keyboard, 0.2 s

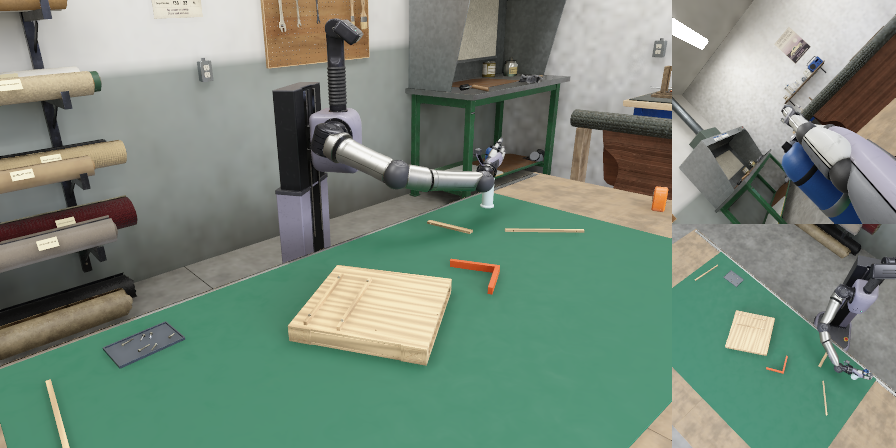R 504 454 1818, -24 -22 94, 97 -10 22, 0, tips 55 80 67, 19 67 88, 4 71 93, -11 66 89. Base. Camera 654, -2 37 93, 100 4 0

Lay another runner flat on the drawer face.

> d11 r17 s10
